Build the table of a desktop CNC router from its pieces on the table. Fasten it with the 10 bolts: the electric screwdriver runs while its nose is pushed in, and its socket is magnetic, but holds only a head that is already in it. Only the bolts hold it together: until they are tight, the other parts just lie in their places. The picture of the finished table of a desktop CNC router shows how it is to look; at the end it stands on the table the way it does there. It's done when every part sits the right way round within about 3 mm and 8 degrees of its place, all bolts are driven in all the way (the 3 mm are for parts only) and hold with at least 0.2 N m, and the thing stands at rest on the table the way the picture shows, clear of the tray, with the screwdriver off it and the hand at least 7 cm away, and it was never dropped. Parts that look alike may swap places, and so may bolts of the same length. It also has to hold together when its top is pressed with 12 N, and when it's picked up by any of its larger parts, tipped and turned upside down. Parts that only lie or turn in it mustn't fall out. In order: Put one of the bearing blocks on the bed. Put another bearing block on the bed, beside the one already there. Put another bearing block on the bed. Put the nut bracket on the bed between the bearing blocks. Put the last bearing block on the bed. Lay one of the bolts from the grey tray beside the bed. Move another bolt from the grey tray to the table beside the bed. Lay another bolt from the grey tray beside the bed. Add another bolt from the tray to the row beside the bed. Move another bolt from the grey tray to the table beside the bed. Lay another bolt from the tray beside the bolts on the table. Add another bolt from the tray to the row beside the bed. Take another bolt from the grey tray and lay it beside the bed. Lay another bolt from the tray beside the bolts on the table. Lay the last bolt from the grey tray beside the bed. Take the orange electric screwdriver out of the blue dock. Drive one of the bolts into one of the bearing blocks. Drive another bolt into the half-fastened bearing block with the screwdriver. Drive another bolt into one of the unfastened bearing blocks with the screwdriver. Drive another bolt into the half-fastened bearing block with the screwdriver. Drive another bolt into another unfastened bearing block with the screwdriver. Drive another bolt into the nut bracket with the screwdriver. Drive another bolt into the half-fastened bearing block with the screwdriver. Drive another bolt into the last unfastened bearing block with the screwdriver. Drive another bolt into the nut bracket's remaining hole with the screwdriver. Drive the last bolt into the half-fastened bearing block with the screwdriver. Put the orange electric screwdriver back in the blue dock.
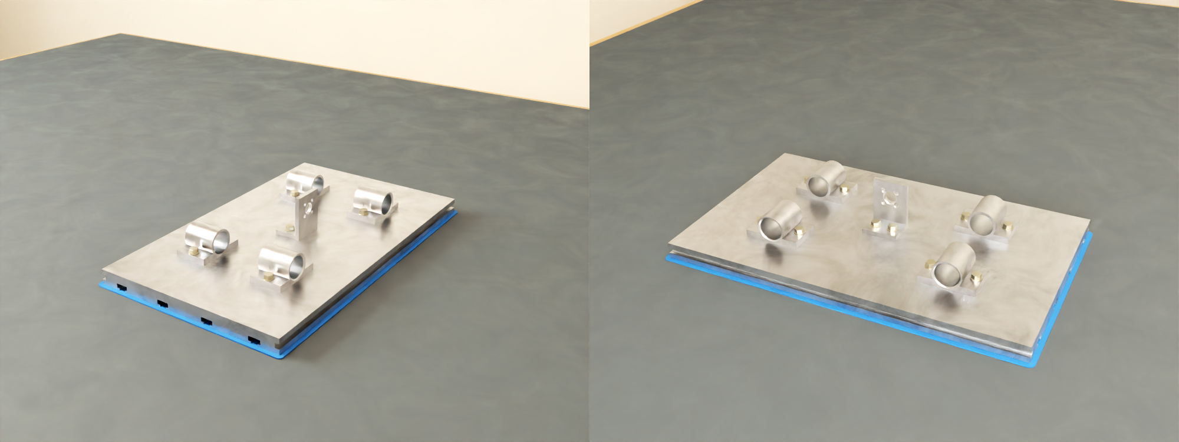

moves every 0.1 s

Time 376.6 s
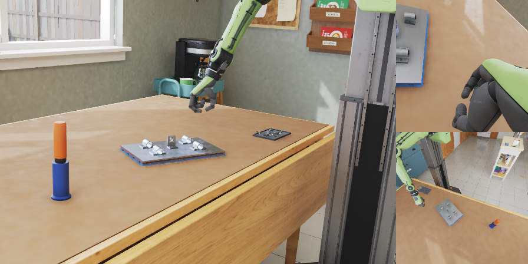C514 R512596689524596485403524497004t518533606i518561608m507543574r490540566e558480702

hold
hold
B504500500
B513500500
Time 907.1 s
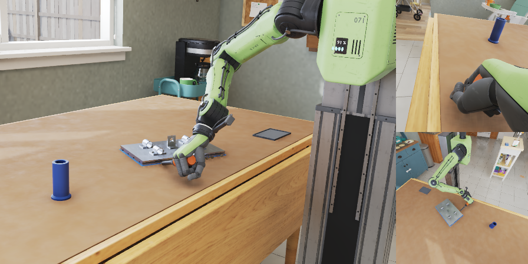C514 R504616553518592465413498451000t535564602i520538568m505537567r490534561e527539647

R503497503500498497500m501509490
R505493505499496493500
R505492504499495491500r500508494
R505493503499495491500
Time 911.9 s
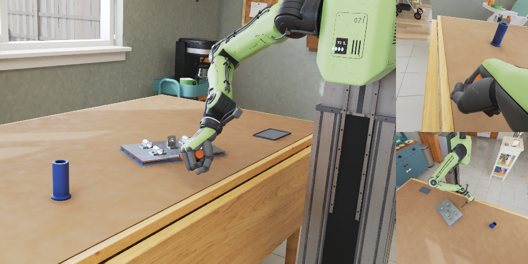C514 R509610550518592466412500452000t535564602i520538568m506537567r491534561e526538647

Rm501509490
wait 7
Rm500509490
hold
hold
hold
hold
Rm499509490
R498495495499499500500
R494489489496498500500
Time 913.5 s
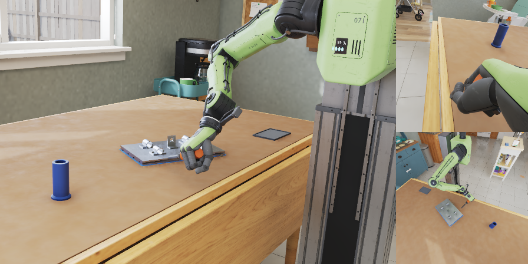C514 R509609549519591464413499451000t535564602i520538568m505537567r491534561e525537647

R491483483494496499500
R490479480492495498500
R490474476491493497500
R491469472490491496500
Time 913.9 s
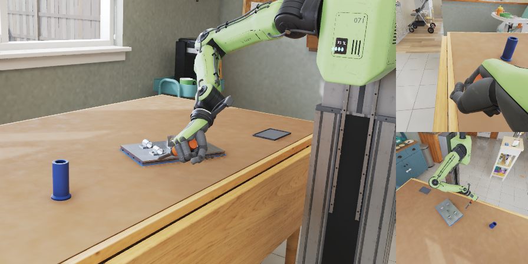C514 R505601541525586456417496445000t535564602i520538568m505537567r491534561e514529643

R494465471491490494500m500509490
R498464472492489492500r499508494
R500466474494489492500
R502469478496490492500m501509490
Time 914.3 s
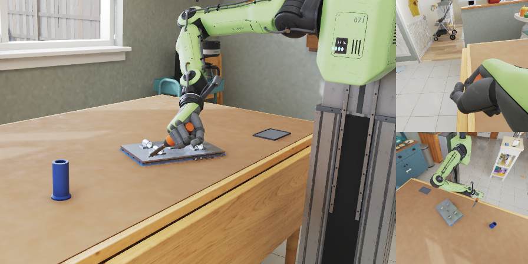C514 R505584528544576452427499431000t535564602i520538568m505537567r490534561e500513632

R504474483498491492500
R504477487499492493500
R505482490500494494500
R505485492501495495500r499508493
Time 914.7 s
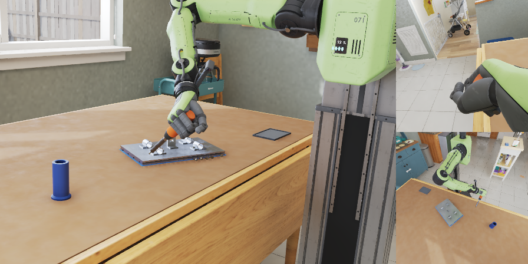C514 R508575523557570457435506424000t535564602i520538568m506537567r490534561e493500623

R504491495
R502496498500498500500
hold
hold
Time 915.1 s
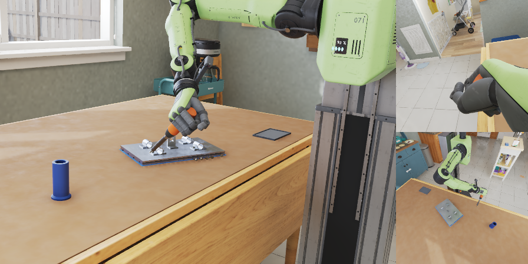C514 R509574522559569459437507422000t535564602i520538568m506537567r490534561e492498621

Rm500509489
Ri502508489
Rr500508493 B495500500
B486500500
B474500500
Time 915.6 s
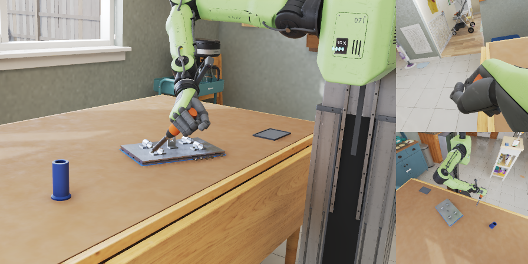C514 R509574523559569459437507422000t535564602i520538568m506537567r491534561e494498623

B462500499
R502498502m499509490 B452500499
B444500500
Ri501509489 B438500500
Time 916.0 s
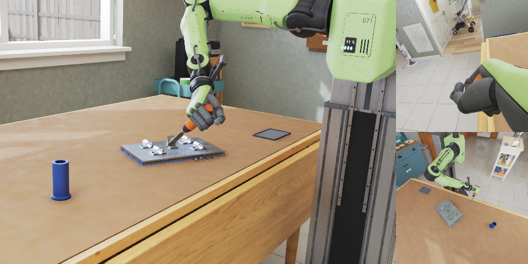C514 R521574540559569459437507422000t535564602i520538568m505537567r491534561e505498639

B435500499
Rm500509490 B434500499
B435500499
B439500500
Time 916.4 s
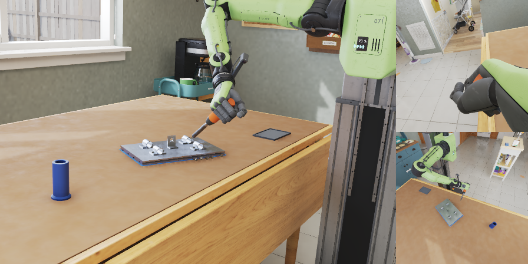C514 R535574561559569458437507422000t535564602i520538568m505537567r491534561e521498663

B445500500
B453500500
Rr499508493 B463500499
B474500499
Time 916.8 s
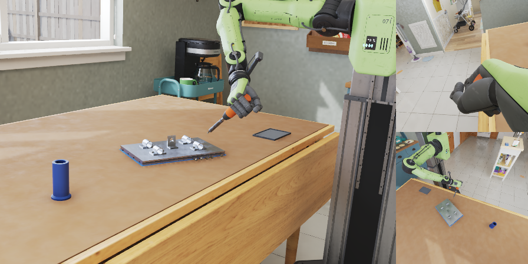C514 R549573581559569458437506423000t535564602i520538568m505537567r491534561e532498680

B486500500
hold
hold
Rm501509490
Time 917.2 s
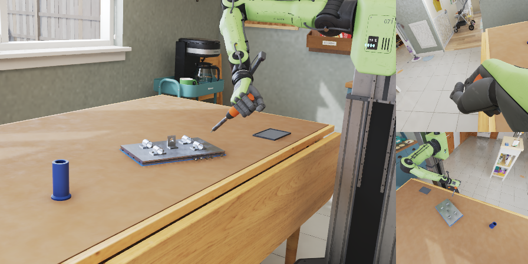C514 R550574584559569458437507423000t535564602i520538568m505537567r490534561e534498683

Ri501509489
hold
hold
Rm500509490
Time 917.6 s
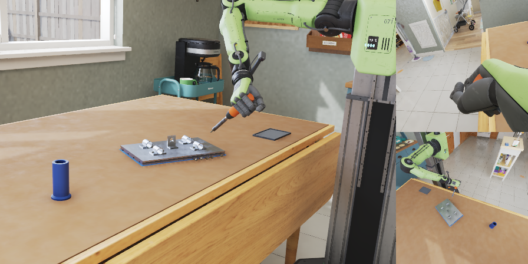C514 R550574584559569458437507423000t535564602i520538568m506537567r490534561e534498683

hold
hold
hold
hold
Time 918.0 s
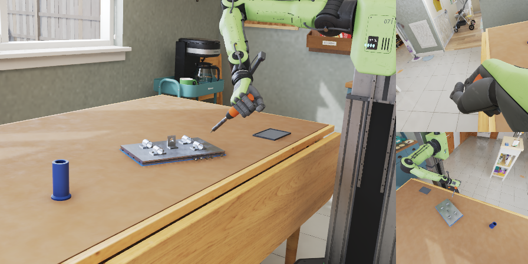C514 R550574584559569458437507423000t535564602i520538568m506537567r490534561e534498683

hold
hold
R495498500499501500500
R486497499498503499500
R477496499497505497500
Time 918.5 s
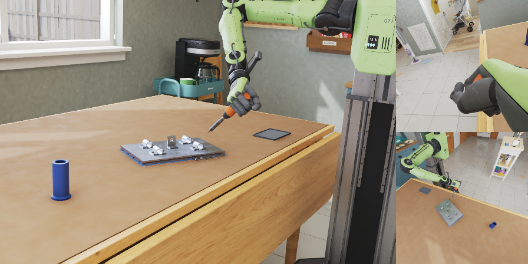C514 R546573583559567455435506424000t535564602i520538568m506537567r490534561e535498684

R472495499495506496500
R467493500494507496500
R462492502494508496500m499509490
R458490503493509496500
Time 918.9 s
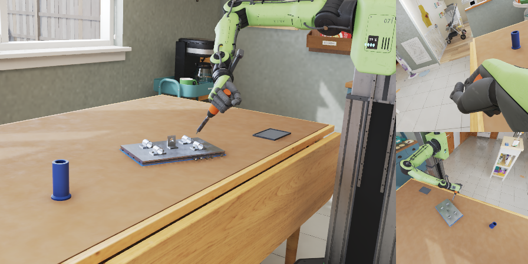C514 R531570583558558443428505431000t535564602i520538568m505537567r490534561e537503687

R455487505492509496500
R453485508491509497500
R452486511491509497500
R454487514491509496500
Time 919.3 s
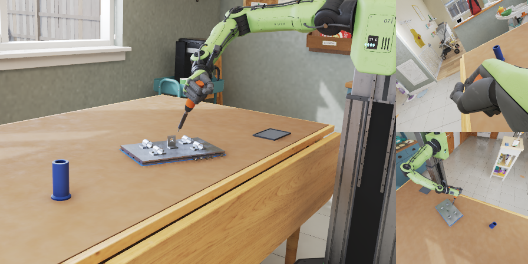C514 R511563586553546429419501441000t535564602i520538568m505537567r490534561e539510690

R456488517491509496500m500509490
R457489522490509496500
R458489526489508496500
R463491529488507496500r500508494
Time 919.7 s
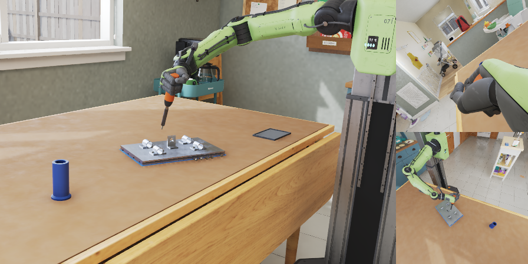C514 R492558595547530417413499451000t535564602i520538568m505537567r490534561e541518691

R468495530487506495500m501509491
R476499530488505494500
R482502529489504494500
R488504526490503495500m500509490
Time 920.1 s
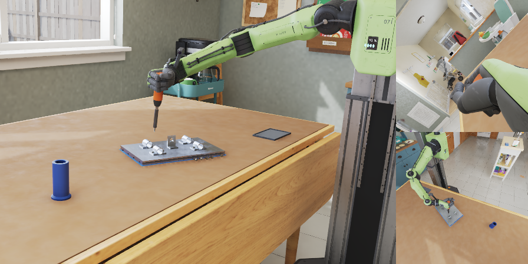C514 R481557607543510410410500457000t535564602i520538568m506537567r491535561e544529690

R492506522491502496500
R495507519492502496500
R498507516493501497500
R500505511496501498500r499508493
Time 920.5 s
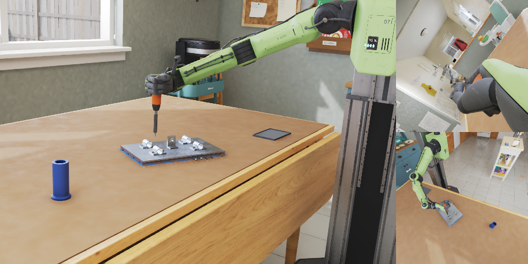C514 R479559614541499409409500459000t535564602i520538568m506538567r491535561e546536688

hold
R501499501500500500500
hold
hold
R500499499
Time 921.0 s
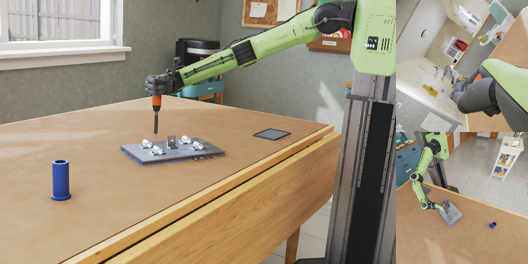C514 R479560615541497409409500459000t535564602i520538568m506537567r491534561e546537687

hold
hold
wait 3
R499501499500501500500
R495504497500504500500
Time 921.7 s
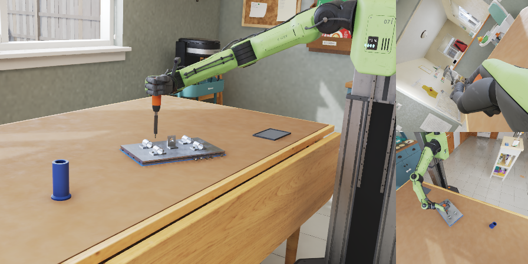C514 R478560615540496408408500460000t535564602i520538568m506537567r491534561e546537687

R493506496501506500500
R493507496501506500500
R495506497500505501500
R498505499500503501500
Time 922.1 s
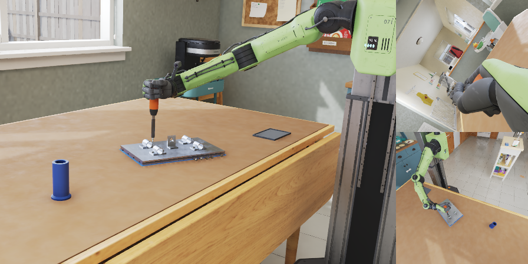C514 R475563613533496406406500467000t535564602i520538568m506537567r491534561e547540686

R499504500501502500500m499509490
R500503500
R500502499500501500500
R500501499
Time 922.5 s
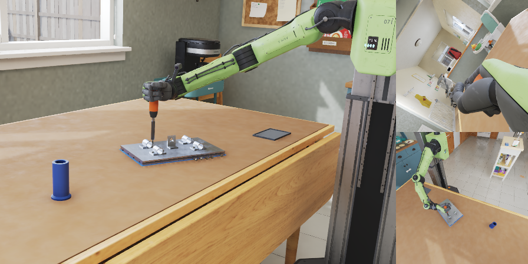C514 R475565613531496405405500469000t535564602i520538568m505537567r490534561e548541685

hold
hold
Rm500509489
hold
Rm501509490
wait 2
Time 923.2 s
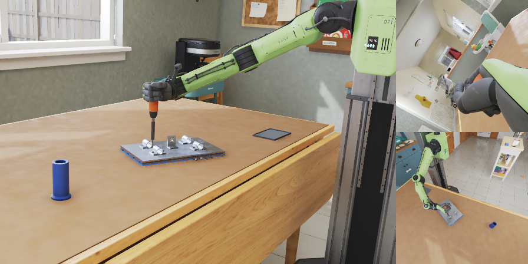C514 R475565613531496405405500469000t535564602i520538568m506537567r491534561e548542685

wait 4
R500501500501501500500
R499503500501502500500
R499503500
Rm500509490r499508494
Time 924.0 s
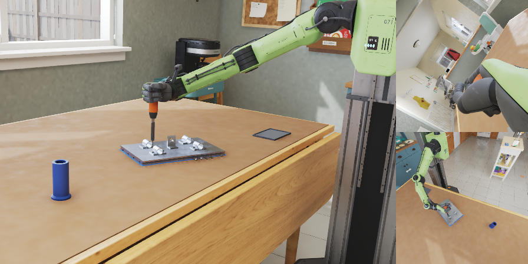C514 R474566613529496405404501471000t535564602i520538568m506537567r491534561e548542685

R500501500
hold
hold
R500501500
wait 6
R500500500
R500499501
R501498500
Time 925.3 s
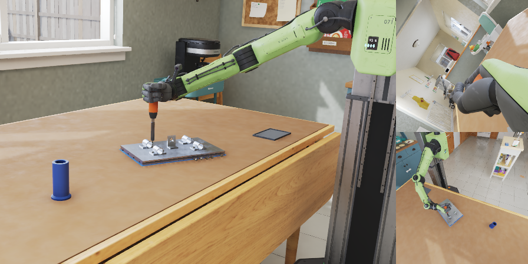C514 R474566613529497404404501471000t535564602i520538568m506537567r490534561e548542685

R501497499m499509490
R501497498i502508489
hold
R500499499
hold
